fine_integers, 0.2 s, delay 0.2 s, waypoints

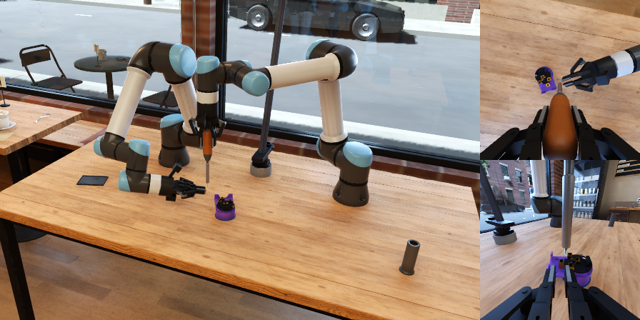R 413 -122 855, -52 83 -20, 85 53 0, 13. L 405 -91 1063, -1 0 -100, 17 -99 0, 35. Camera 1699 484 1664, -85 -30 -43, -35 94 4
41266,-12225,85528,-8913,-16011,-7289,1301,40524,-9106,106327,-31268,-2691,151,3467

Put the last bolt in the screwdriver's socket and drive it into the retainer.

42482,-17796,86132,-9788,-16348,-6583,1300,42639,-3917,104627,-31410,-2894,131,2491
